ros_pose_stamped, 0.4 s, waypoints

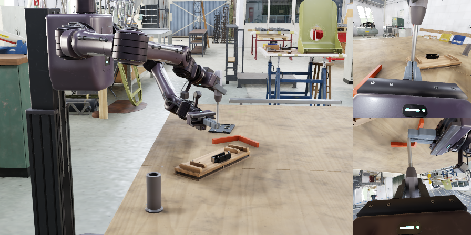R 549 35 984, 60 61 -52, -71 70 0, 29. L 537 38 849, 62 -78 -10, -78 -62 0, 2. Base. Camera 560 -1653 1265, -10 97 -22, 99 10 0
right_pose: {position: {x: 0.5492, y: 0.0347, z: 0.9838}, orientation: {x: -0.336, y: 0.804, z: 0.191, w: 0.452}}
right_gripper: {position: 0.0292}
left_pose: {position: {x: 0.5372, y: 0.0375, z: 0.8485}, orientation: {x: 0.668, y: -0.323, z: 0.603, w: 0.292}}
left_gripper: {position: 0.0017}
base: {forward: 0.0000, left: 0.0000, turn_left: 0.000}

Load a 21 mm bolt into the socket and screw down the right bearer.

right_pose: {position: {x: 0.5471, y: 0.0368, z: 0.9831}, orientation: {x: -0.446, y: 0.750, z: 0.251, w: 0.419}}
right_gripper: {position: 0.0000}
left_pose: {position: {x: 0.5393, y: 0.0385, z: 0.8503}, orientation: {x: 0.614, y: -0.412, z: 0.559, w: 0.375}}
left_gripper: {position: 0.0000}
base: {forward: 0.0000, left: -0.0003, turn_left: 0.000}
